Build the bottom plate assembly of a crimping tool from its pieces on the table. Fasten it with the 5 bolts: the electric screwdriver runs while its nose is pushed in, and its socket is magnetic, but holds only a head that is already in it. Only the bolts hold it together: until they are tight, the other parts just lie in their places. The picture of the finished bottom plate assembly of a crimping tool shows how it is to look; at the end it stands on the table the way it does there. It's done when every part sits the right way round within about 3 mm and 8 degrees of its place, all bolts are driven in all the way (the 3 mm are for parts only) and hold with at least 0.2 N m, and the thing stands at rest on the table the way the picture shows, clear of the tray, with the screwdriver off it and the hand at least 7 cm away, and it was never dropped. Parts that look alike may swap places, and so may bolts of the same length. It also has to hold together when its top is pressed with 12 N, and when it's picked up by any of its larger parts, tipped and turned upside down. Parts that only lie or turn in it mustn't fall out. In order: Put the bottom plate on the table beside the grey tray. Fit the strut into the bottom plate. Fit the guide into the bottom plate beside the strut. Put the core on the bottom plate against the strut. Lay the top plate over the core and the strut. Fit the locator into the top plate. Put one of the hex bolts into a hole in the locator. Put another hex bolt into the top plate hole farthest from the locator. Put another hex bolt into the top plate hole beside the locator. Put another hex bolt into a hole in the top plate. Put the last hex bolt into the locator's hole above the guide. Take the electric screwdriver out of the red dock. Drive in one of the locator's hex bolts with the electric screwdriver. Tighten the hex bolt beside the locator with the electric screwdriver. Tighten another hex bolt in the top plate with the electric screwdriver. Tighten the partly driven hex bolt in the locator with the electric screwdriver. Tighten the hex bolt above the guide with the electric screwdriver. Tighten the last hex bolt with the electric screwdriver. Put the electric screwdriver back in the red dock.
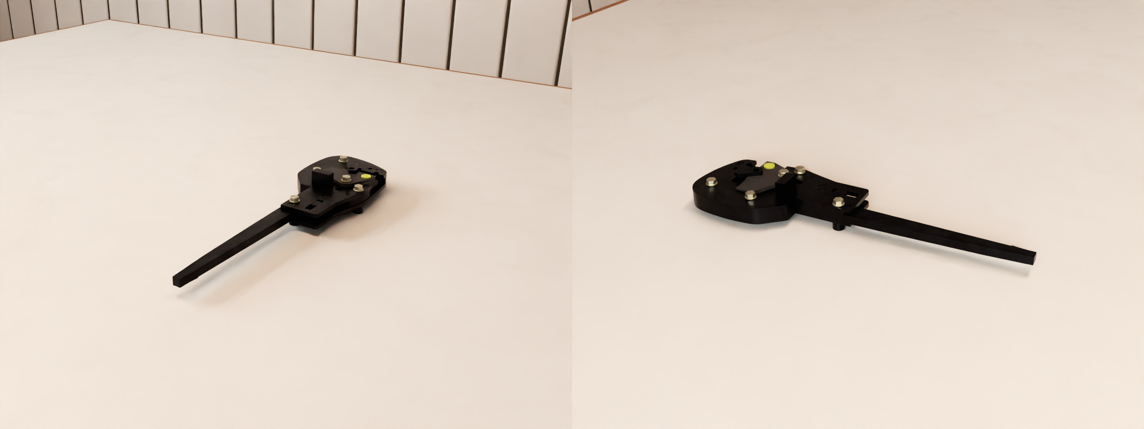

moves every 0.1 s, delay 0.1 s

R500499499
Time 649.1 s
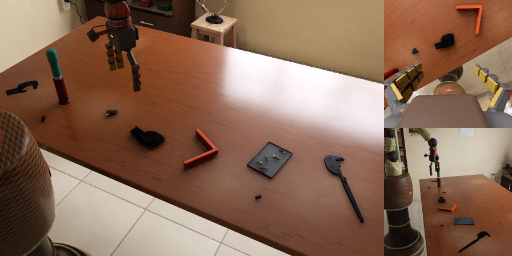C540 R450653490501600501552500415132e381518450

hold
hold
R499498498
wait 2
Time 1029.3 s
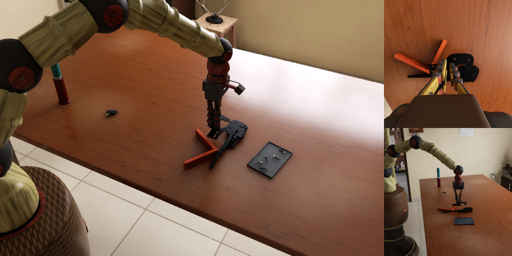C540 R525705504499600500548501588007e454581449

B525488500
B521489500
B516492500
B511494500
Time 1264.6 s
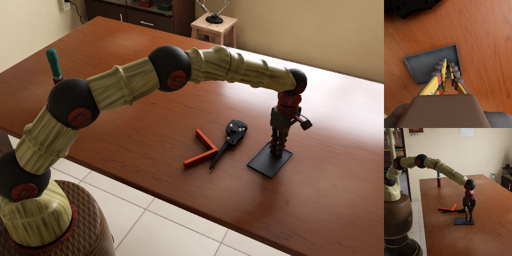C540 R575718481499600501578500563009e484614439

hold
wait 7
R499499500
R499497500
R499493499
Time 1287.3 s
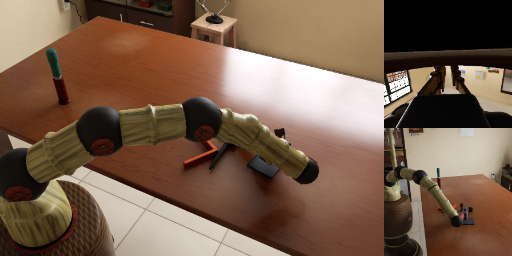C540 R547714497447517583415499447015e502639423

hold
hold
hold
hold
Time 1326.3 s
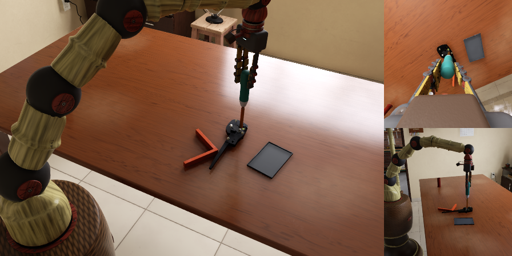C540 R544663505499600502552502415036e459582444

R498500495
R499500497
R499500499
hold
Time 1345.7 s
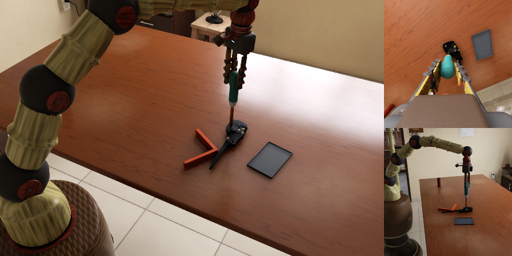C540 R536667510498600502552503415036e456581446

R499507499
hold
hold
hold
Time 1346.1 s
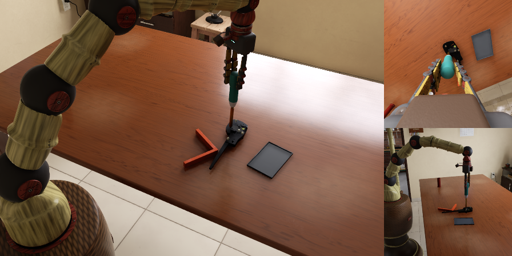C540 R536667510498600502552502415036e456581446

hold
hold
hold
hold
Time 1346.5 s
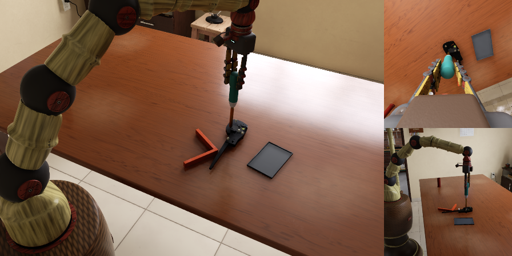C540 R536667510498600502552502415036e456581446

hold
hold
hold
hold
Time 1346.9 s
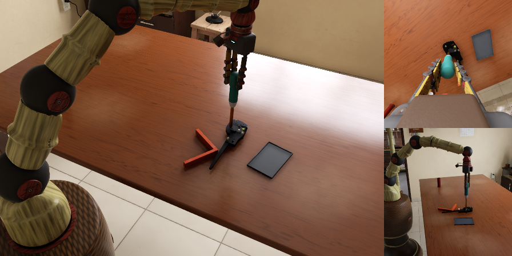C540 R536668510498600502552502415036e456581446

hold
R499506498
hold
hold
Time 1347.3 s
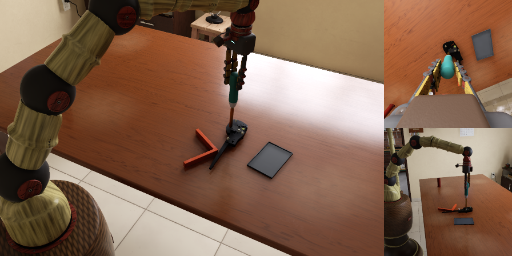C540 R536668510498600502552503415036e456581446

R499506499
R499507499
hold
hold
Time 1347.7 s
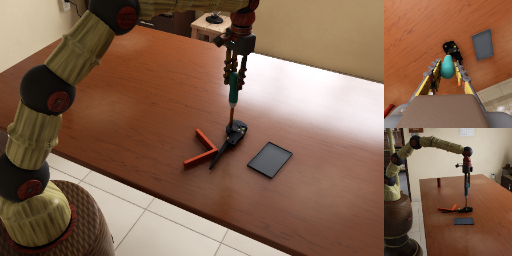C540 R536668510498600502552502415036e456581446

R499506498
hold
R499506498
hold
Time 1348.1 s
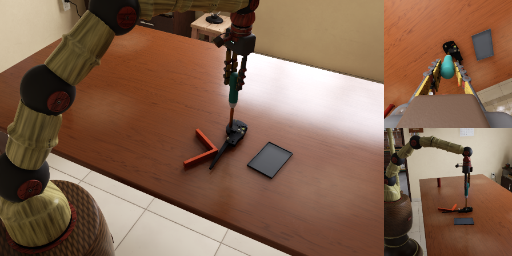C540 R536668510498600502552503415036e456581446

R499507499
hold
hold
R499506498
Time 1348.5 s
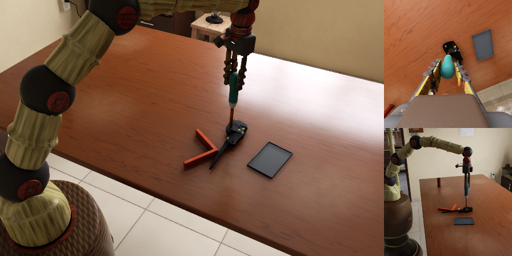C540 R536668510498600502553502415036e456581446

hold
R499507498
hold
hold
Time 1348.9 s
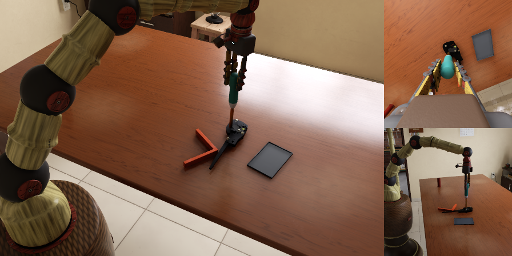C540 R536668510498600502552503415036e456581446

hold
hold
hold
R499506498
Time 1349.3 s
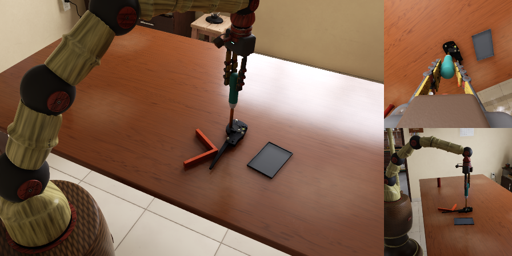C540 R536669510498600502552503415036e456581446

hold
R499506498
hold
hold
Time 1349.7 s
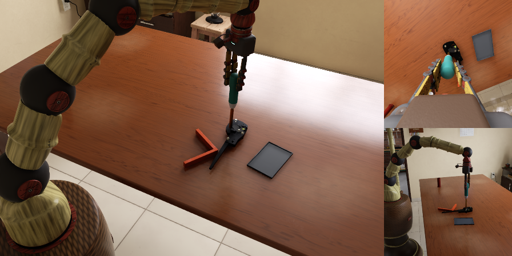C540 R536669510499600502553503415036e456581446

hold
hold
hold
R498503499
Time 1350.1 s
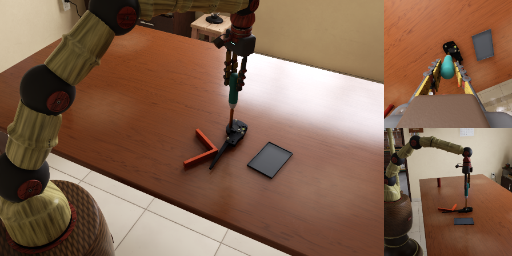C540 R536669510499600502553503415036e456581446

R497500499
R497496499
R497494499
R497492499
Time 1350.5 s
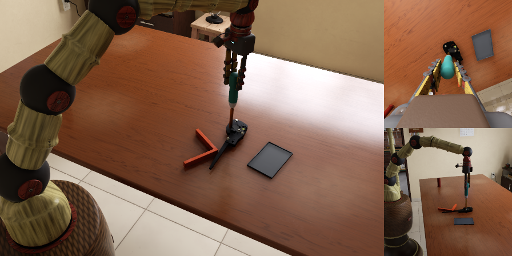C540 R536668511499600502552502415036e455580446

R498489498
R498489498501500501500
R498491498
hold
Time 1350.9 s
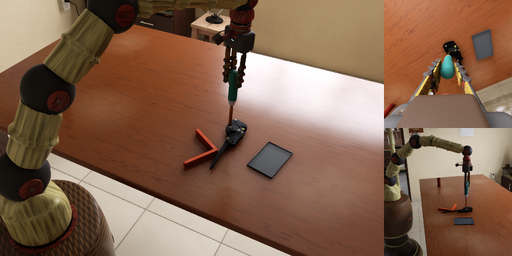C540 R535665511499600502553503415036e455580445

hold
hold
hold
hold
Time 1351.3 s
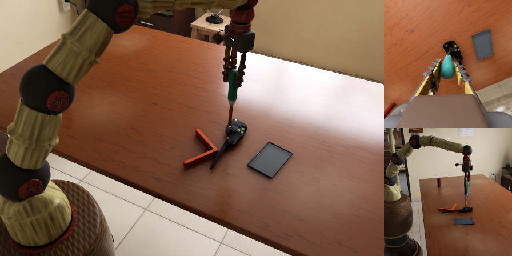C540 R535666511498600502552503415036e455580445

hold
hold
hold
hold
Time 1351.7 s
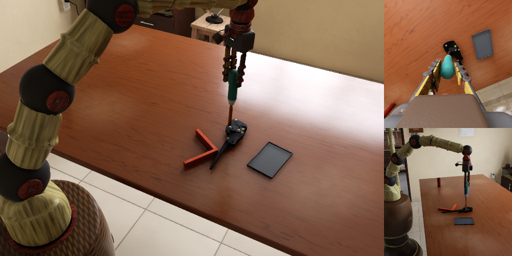C540 R535665511498600502552503415036e455580445

hold
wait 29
R500497499
R500494499
R502492500
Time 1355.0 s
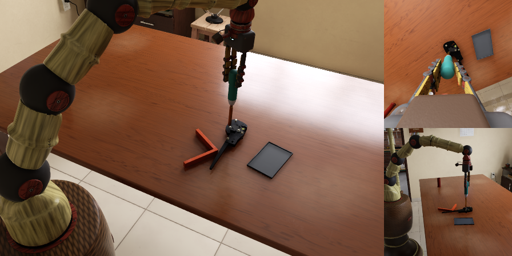C540 R535665511498600502552503415036e455580445

R506490504
R511492509
R517495516
R518498518
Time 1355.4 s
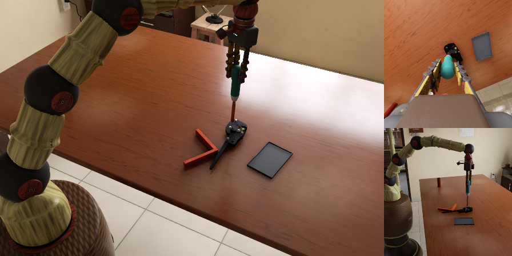C540 R540663515498600502552503415036e459584449

R514499514
R508497507
hold
R500495499
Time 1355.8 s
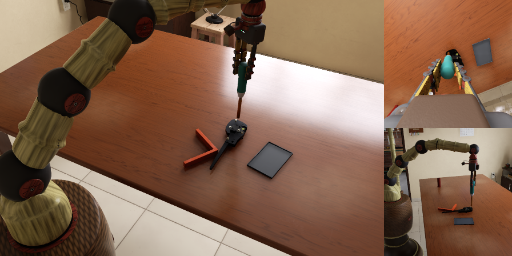C540 R544663519498600502552503415036e463589452

R499498498
hold
hold
hold
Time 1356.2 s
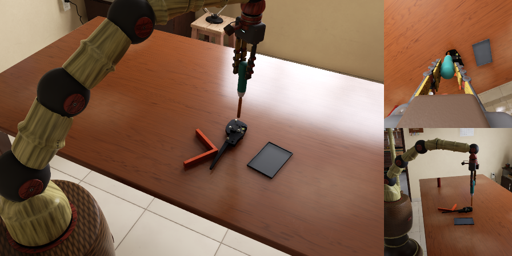C540 R544663519498600502552503415036e463590452

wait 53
R498498498
R496499497
R494500497
R494499497
